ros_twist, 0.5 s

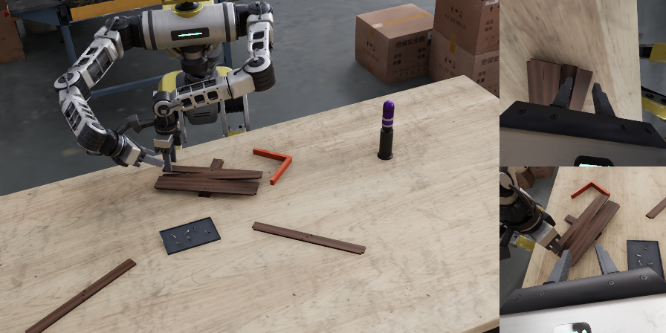R 515 -129 162, -37 64 -67, 86 50 0, 46. L 370 -103 40, -1 -4 -100, -96 30 0, 38. Base. Camera 1943 62 1139, -81 4 -59, 10 99 -7

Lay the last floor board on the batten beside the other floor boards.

right_twist: {linear: {x: 0.000, y: 0.000, z: 0.000}, angular: {x: 0.00, y: 0.00, z: 0.00}}
right_gripper: {position: 0.046}
left_twist: {linear: {x: 0.005, y: 0.091, z: 0.110}, angular: {x: -0.09, y: 0.02, z: 0.11}}
left_gripper: {position: 0.042}
cmd_vel: {linear: {x: 0.000, y: 0.000}, angular: {z: 0.000}}
